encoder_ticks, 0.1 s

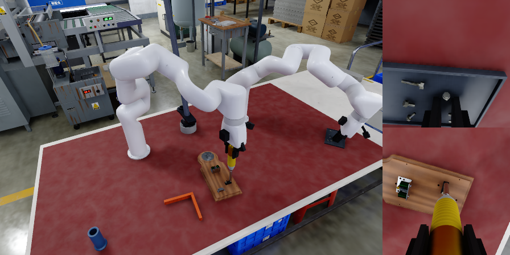R joints 28 13 10 103 -3 64 119, 485 -4 218, 0 1 -100, 98 18 1, 34. L joints -18 48 -28 83 21 73 -9, 498 670 32, -24 -20 -95, 66 -75 -1, 10. Camera 1057 -404 858, -74 30 -60, 41 91 -6
2367,2195,2166,3218,2019,2776,3401,34,1845,2599,1730,2989,2289,2883,1944,10

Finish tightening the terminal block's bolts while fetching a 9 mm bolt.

2367,2195,2166,3217,2020,2778,3401,21,1845,2600,1731,2990,2289,2882,1945,0
